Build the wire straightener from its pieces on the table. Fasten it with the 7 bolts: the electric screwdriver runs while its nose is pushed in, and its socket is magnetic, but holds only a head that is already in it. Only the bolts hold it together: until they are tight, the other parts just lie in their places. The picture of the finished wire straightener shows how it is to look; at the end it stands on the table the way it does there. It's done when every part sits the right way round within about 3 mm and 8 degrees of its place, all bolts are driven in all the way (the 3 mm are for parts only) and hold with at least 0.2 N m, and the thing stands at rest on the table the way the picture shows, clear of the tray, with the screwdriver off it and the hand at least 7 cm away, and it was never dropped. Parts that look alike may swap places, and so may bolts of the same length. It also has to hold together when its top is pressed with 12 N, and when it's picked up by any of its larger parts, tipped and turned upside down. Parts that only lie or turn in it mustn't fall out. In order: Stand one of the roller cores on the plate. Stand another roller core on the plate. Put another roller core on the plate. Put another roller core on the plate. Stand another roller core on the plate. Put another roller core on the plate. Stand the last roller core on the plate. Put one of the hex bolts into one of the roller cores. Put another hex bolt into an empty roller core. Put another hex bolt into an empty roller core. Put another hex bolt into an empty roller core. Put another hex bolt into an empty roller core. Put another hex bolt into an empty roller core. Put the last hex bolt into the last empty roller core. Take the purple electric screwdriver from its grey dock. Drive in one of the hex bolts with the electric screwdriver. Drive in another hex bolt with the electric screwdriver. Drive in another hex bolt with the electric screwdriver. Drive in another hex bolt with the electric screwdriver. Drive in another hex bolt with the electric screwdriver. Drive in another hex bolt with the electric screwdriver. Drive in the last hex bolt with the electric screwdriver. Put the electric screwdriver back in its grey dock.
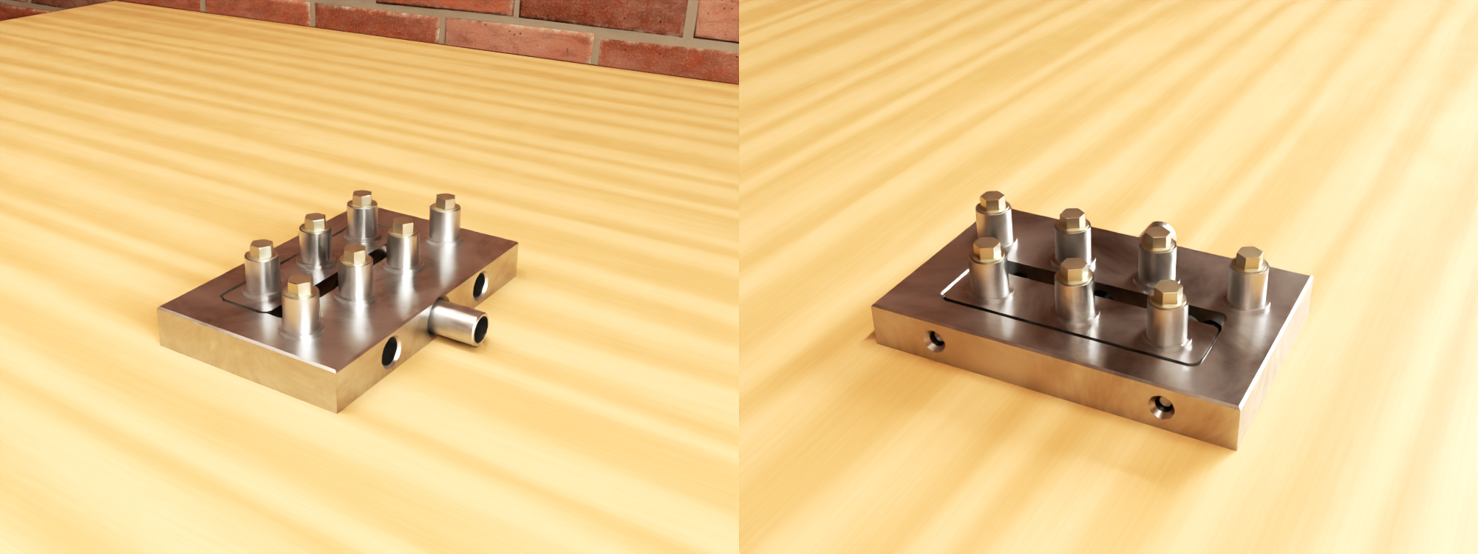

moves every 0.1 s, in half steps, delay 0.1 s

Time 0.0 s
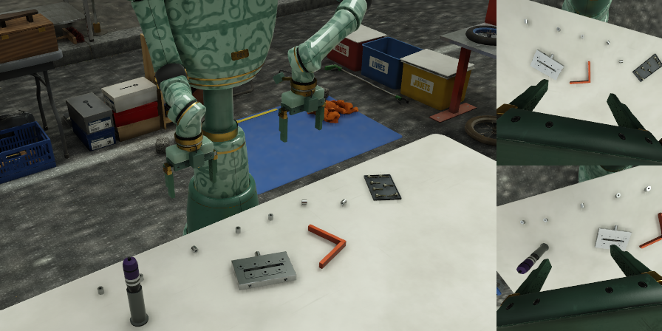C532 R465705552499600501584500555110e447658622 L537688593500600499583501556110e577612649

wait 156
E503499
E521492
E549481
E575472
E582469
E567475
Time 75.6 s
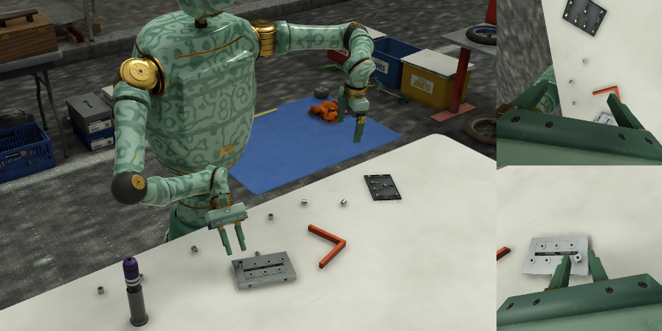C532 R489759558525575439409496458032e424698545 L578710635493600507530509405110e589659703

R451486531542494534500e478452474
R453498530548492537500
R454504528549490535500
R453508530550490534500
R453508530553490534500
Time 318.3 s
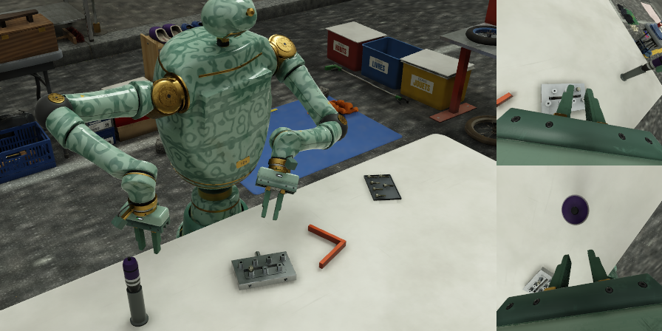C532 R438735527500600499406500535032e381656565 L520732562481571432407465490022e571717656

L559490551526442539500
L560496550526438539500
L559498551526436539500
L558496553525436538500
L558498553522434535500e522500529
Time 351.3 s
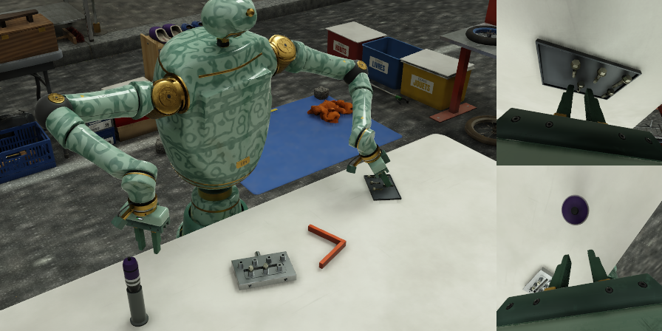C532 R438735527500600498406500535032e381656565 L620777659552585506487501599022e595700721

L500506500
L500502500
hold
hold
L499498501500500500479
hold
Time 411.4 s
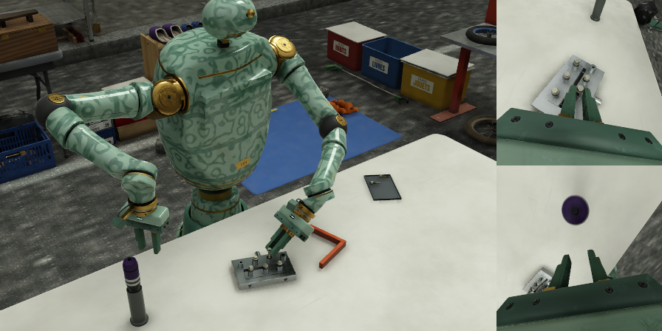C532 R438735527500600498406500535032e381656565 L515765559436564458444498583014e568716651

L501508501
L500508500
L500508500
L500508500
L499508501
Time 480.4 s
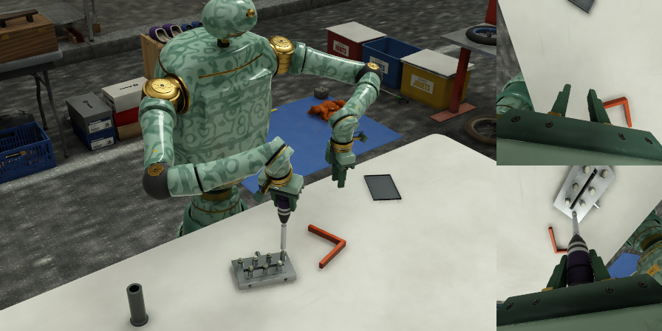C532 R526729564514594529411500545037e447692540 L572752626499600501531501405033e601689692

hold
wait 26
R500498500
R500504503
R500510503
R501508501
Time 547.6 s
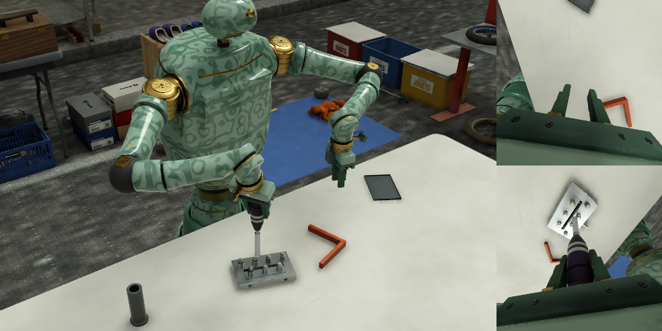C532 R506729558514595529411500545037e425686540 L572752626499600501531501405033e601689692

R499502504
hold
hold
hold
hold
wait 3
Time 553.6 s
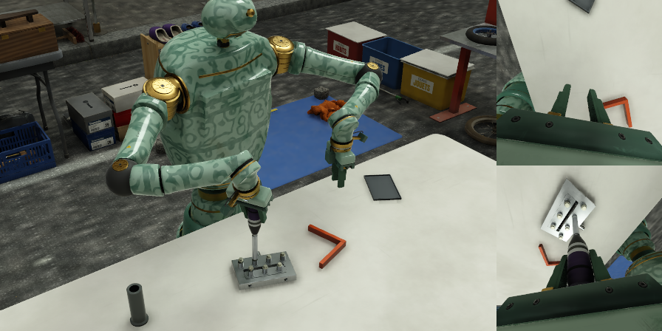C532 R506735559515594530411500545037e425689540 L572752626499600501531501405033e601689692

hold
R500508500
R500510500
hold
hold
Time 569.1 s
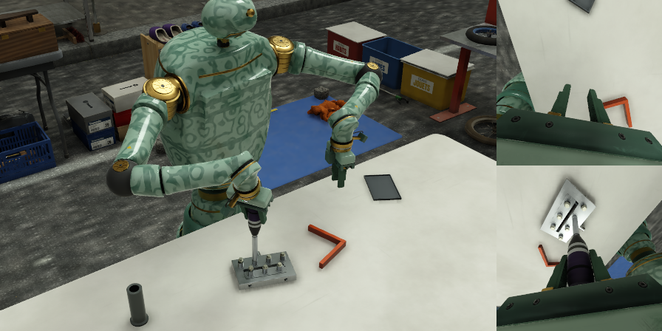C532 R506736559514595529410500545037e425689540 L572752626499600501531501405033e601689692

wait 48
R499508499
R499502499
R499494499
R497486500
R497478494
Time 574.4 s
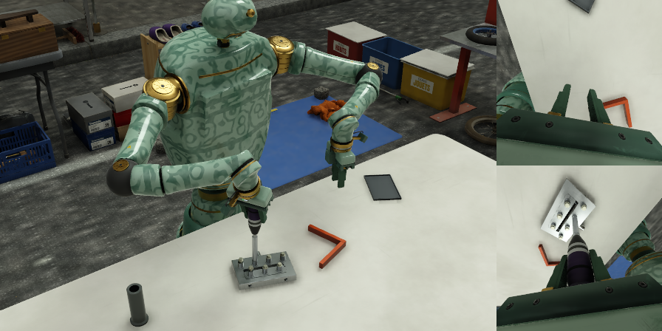C532 R506734559514594530410499545037e425688540 L572752626499600501531501405033e601689692

R492464476500500500500
R488462461
R486478451501500499500
R488496452
R492504473
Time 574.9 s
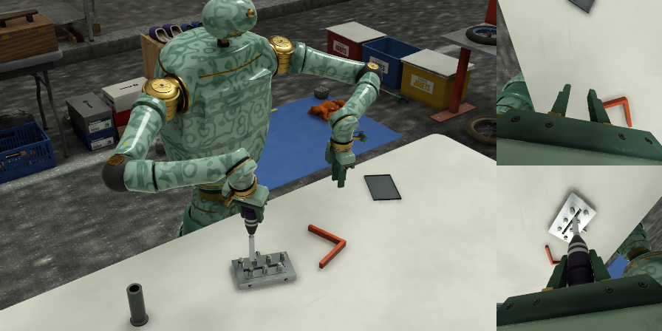C532 R503729547515594531411499545037e423685540 L572752626499600501531501405033e601689692

R497504494500500500500
hold
hold
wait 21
R500498500
R501504501
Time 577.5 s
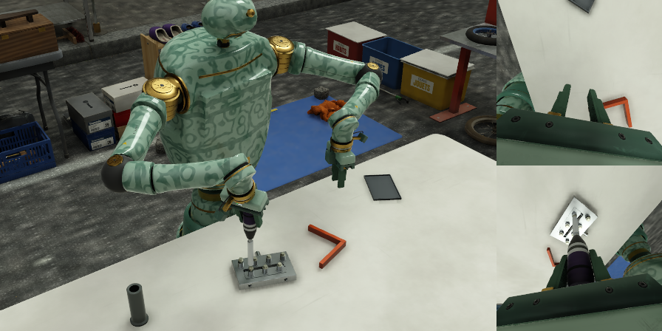C532 R503729547515594531411499545037e423685540 L572752626499600501531501405033e601689692

R501510504
R501510504
R500506503
R499504499
R499506499
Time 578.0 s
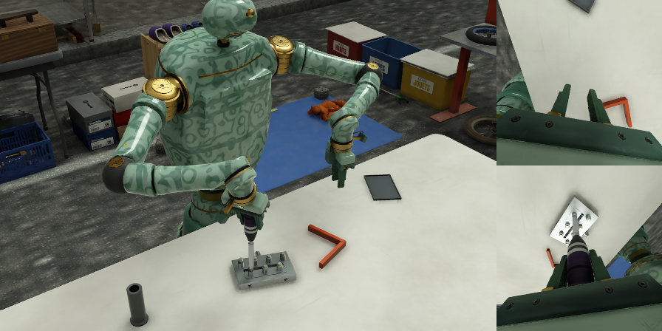C532 R503732548515594530411499545037e423686540 L572752626499600501531501405033e601689692

R499508501
R500508500
R500508500
R499508504
R499510504
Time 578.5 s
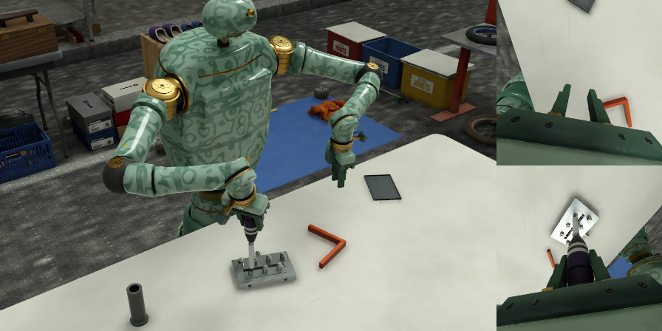C532 R503733548514594531411499545037e423687540 L572752626499600501531501405033e601689692

hold
R496508499
hold
hold
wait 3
R497504497
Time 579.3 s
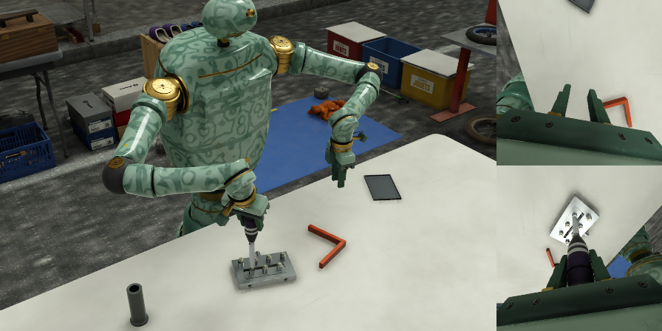C532 R504733548516594532411500545037e423687540 L572752626499600501531501405033e601689692

R496502499
R496502499
R496500499
R497500500
hold
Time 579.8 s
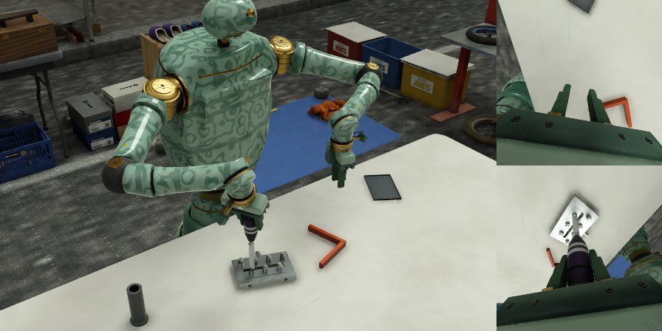C532 R503732548515594531411500545037e423687540 L572752626499600501531501405033e601689692

R497506500
hold
R496508499
hold
R499508499
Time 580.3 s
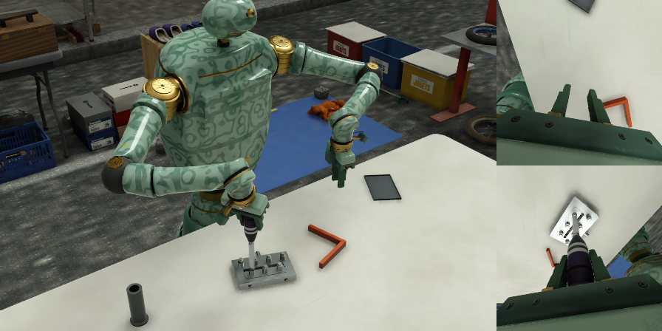C532 R503732548516594531410500545037e422687540 L572752626499600501531501405033e601689692

hold
hold
hold
hold
hold
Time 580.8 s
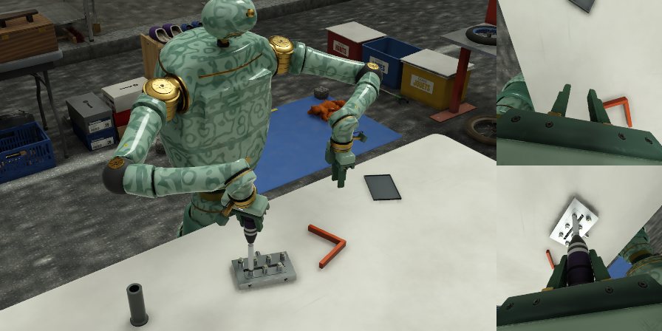C532 R503733548514594530411499545037e423687540 L572752626499600501531501405033e601689691

hold
R497506500
R499508499
hold
R499508501
R499508501
hold
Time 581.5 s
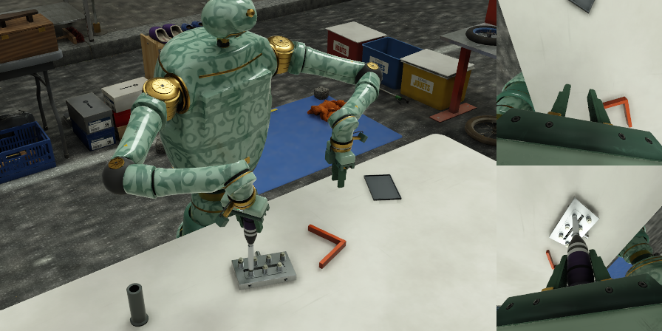C532 R503734548515594531411499545037e423688540 L572752626499600501531501405033e601689692

R500508500
hold
R499508501
R499508501
hold
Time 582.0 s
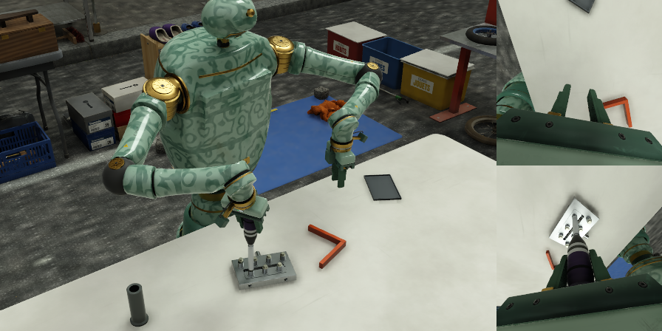C532 R503734548515594531411499545037e423688540 L572752626499600501531501405033e601689692

R500508500
hold
R499508501
R499508501
R500508500
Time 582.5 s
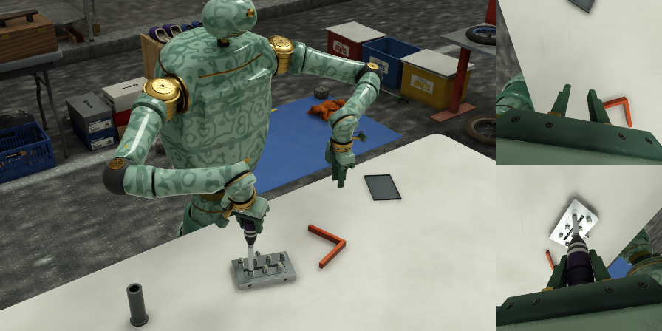C532 R503735548515594531411499545037e423688540 L572752626499600501531501405033e601689692

R500508500
hold
R499508501
R499510501
hold
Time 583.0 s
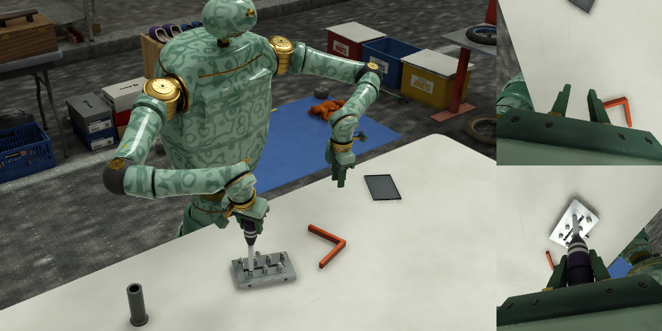C532 R503735548515594531411499545037e423688541 L572752626499600501531501405033e601689692

hold
hold
hold
R500508500
R500510500
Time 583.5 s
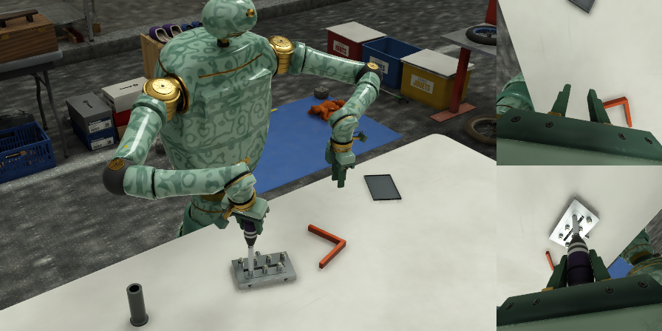C532 R503736548515594531411499545037e423688540 L572752626499600501531501405033e601689692

hold
hold
hold
hold
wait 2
Re499520504
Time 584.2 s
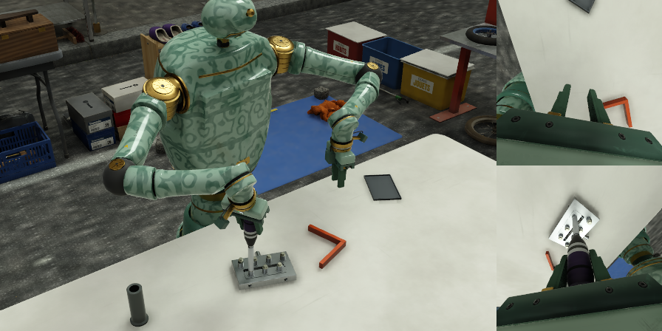C532 R503736548514594531411499545037e423688540 L572752626499600501531501405033e601689692

hold
hold
hold
hold
hold
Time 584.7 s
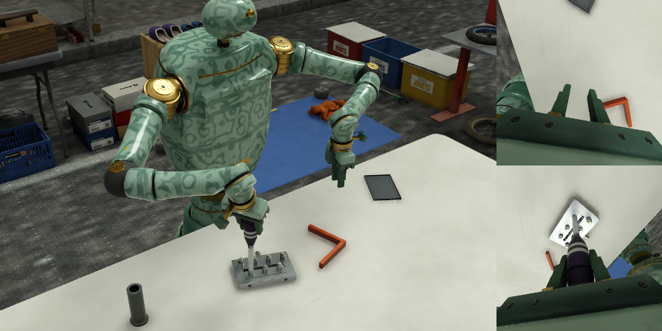C532 R503736548515594531411499545037e423690541 L572752626499600501531501405033e601689692

hold
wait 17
R499508501
R499504501
R499498501
R500488500
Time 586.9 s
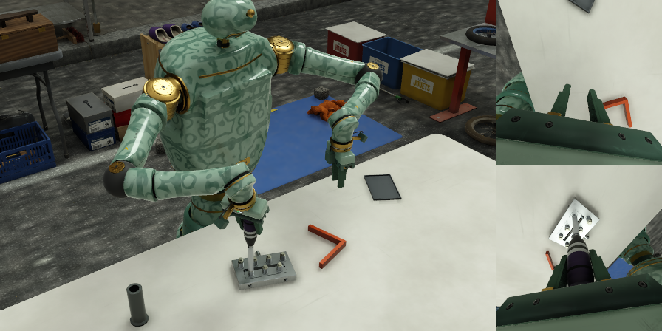C532 R503735548515594531411499545037e423690541 L572752626499600501531501405033e601689692

R497480503
R488466516
R475460532
R470476540
R470494540
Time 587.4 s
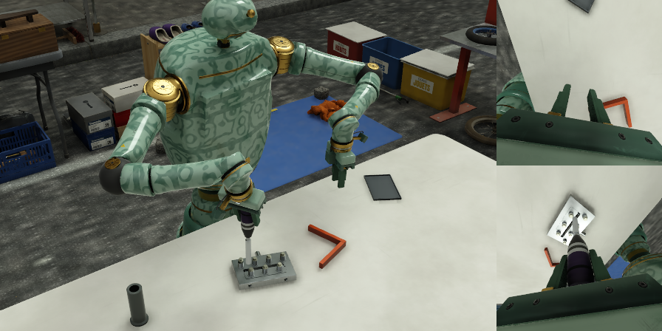C532 R499728553515594530411500545037e418686541 L572752626499600501531501405033e601689692

R479504524
R492506509
hold
R500500500
hold
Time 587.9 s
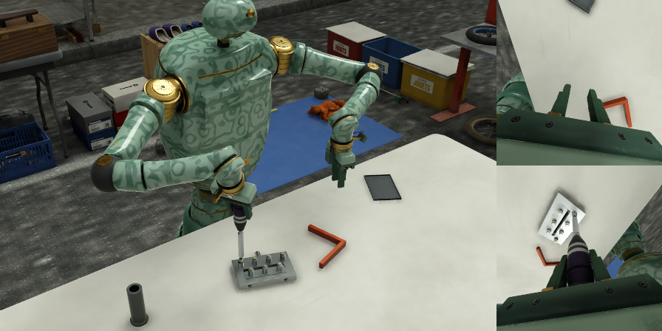C532 R496730556515594531411499545037e416687542 L572752626499600501531501405033e601689692

hold
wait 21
R497500500
R497504500
R497506500
R497506500
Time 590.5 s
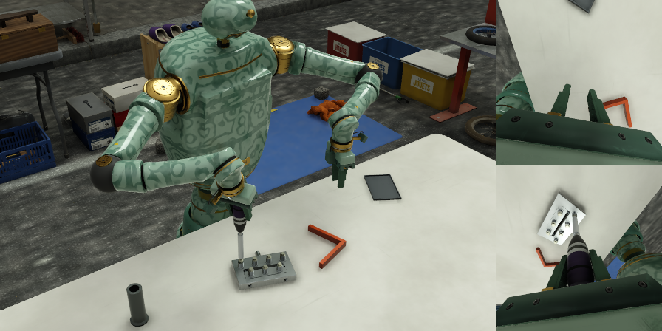C532 R496731556515594531410499545037e415687542 L572752626499600501531501405033e601689692

R499506499
R499504499
R499506499
R500508500
hold
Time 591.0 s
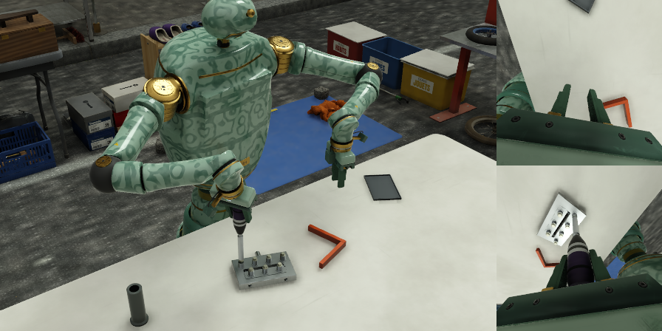C532 R496732556515594531411499545037e415688542 L572752626499600501531501405033e601689692

R499506501
hold
R499502501
hold
R500502500
hold
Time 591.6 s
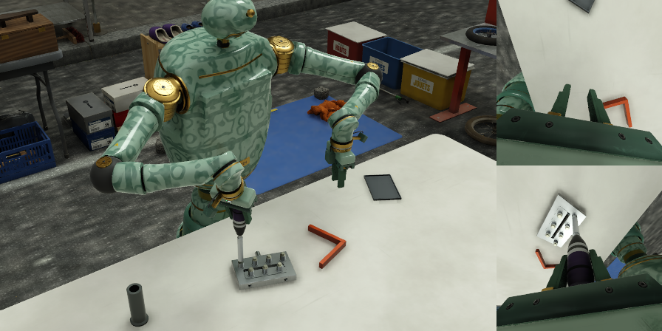C532 R496733556515594531411499545037e415688542 L572752626499600501531501405033e601689692

hold
hold
R499504499
R499506499
R499506499
R499506499
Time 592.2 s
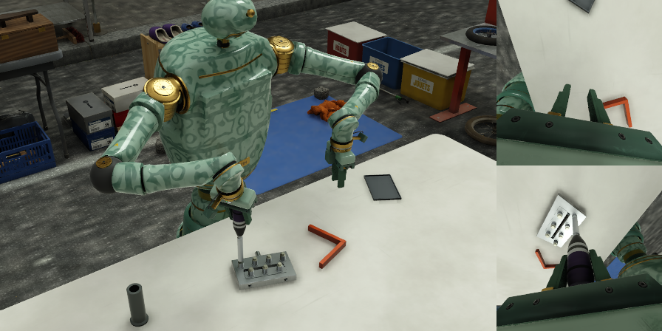C532 R496734556515594531410499545037e415688542 L572752626499600501531501405033e601689692

R499506499
R500508500
hold
hold
R497506500
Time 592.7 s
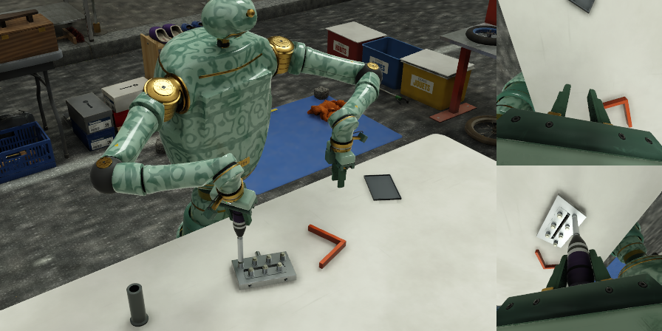C532 R496734556515594531410499545037e415688542 L572752626499600501531501405033e601689692

R497508500
hold
R500506500
R500508500
hold
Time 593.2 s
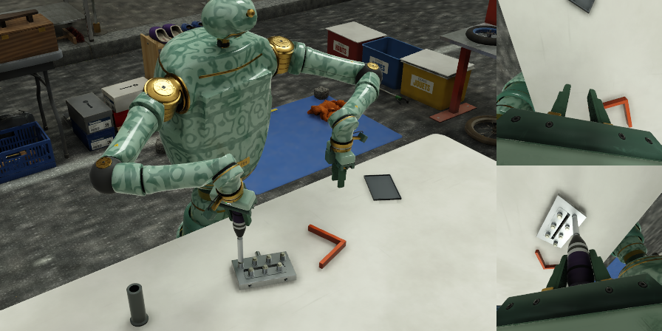C532 R496735556515594531411499545037e415688543 L572752626499600501531501405033e601689692

hold
hold
R499508499
hold
hold
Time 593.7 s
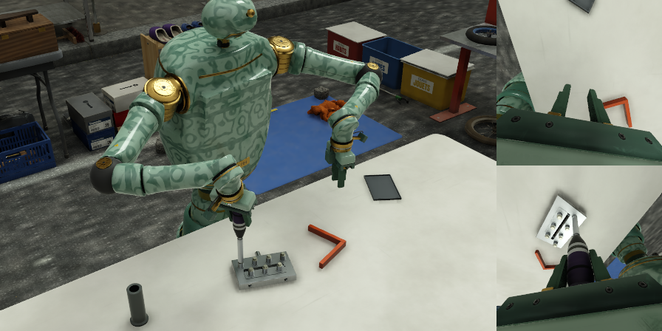C532 R496735556515594531411499545037e415689543 L572752626499600501531501405033e601689692

R500508500
hold
hold
hold
R497508500
